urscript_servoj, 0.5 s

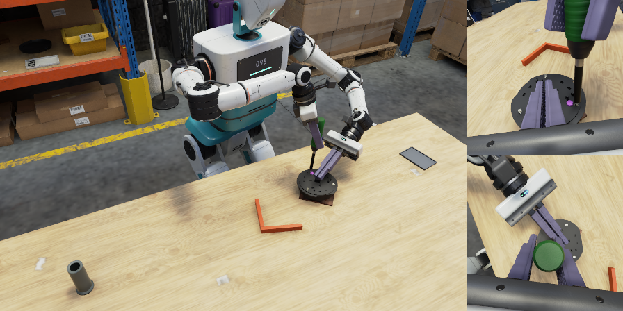R joints 105 24 -92 110 -89 72 -139, 434 21 180, 25 28 -93, 74 -68 0, 30. L joints 43 42 -57 99 -74 44 -56, 479 -1 69, 14 -90 -42, -99 -15 -1, 3. Torso joints 275. Base. Camera 1021 -776 927, -61 46 -65, 60 80 0
servoj([1.8405, 0.4194, -1.5992, 1.9281, -1.5580, 1.2616, -2.4265]) # right
rq_move(194) # right
servoj([0.7556, 0.7309, -0.9916, 1.7296, -1.2893, 0.7696, -0.9849]) # left
rq_move(249) # left
set_torso([0.275])
set_base([0.000, 0.000, 0.0000])

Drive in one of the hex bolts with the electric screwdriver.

servoj([1.8165, 0.4176, -1.6184, 1.9328, -1.5893, 1.2422, -2.4194]) # right
rq_move(255) # right
servoj([0.7590, 0.7276, -1.0056, 1.7193, -1.3044, 0.7777, -0.9755]) # left
rq_move(242) # left
set_base([0.000, 0.000, -0.0004])
